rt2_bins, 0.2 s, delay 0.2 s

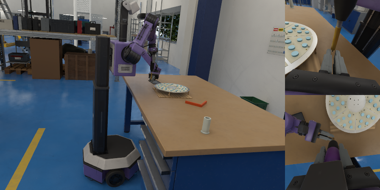R 362 112 257, 16 -2 -99, -4 -100 1, 35. L 364 123 77, -55 -78 -30, -82 57 0, 10. Base. Camera -311 -1701 523, 30 91 -29, 95 -29 8

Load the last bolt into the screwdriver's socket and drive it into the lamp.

0 129 117 133 128 128 128 255 133 145 142 140 118 118 148 128 128 128
